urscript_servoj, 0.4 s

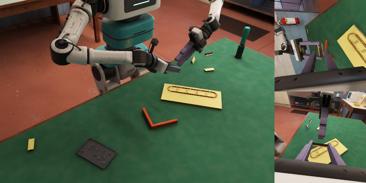R joints 67 52 -86 113 -63 36 -55, 401 -4 192, 0 86 -51, 100 0 -1, 58. L joints 76 58 -94 114 -51 35 25, 401 35 210, 1 -86 -50, 0 50 -86, 32. Torso joints 384. Base. Camera 1063 -785 854, -59 50 -63, 63 77 1
servoj([1.1743, 0.9150, -1.4965, 1.9647, -1.0962, 0.6266, -0.9638]) # right
rq_move(139) # right
servoj([1.3257, 1.0162, -1.6373, 1.9924, -0.8867, 0.6181, 0.4387]) # left
rq_move(190) # left
set_torso([0.384])
set_base([0.000, 0.000, 0.0000])

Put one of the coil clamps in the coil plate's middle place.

rq_move(159) # right
servoj([1.3352, 0.9598, -1.6757, 1.9865, -0.9487, 0.5645, 0.4985]) # left
